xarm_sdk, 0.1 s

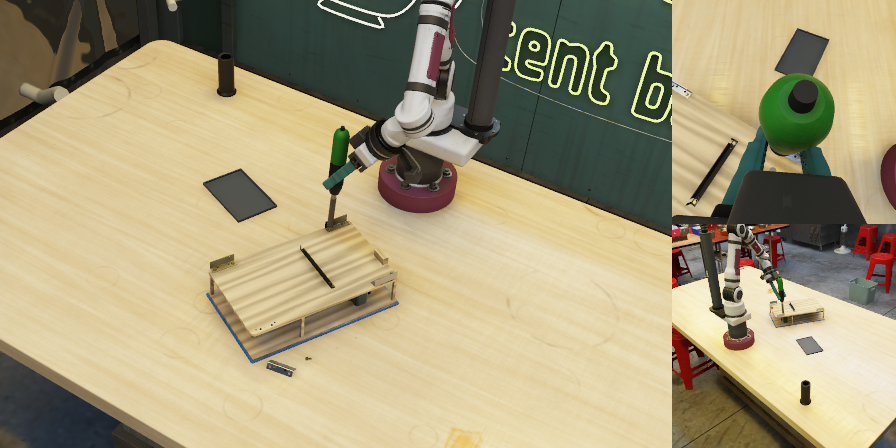R 284 -47 194, 2 -59 -81, -100 4 -6, 30. Camera 1498 624 1301, -66 -36 -66, -52 85 5
arm.set_servo_cartesian([284.4, -46.6, 193.7, -176.1, -36.1, -94.7])
arm.set_gripper_position(316)

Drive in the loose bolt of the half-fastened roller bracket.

arm.set_servo_cartesian([284.4, -46.6, 189.7, -176.1, -36.1, -94.7])
arm.set_gripper_position(0)
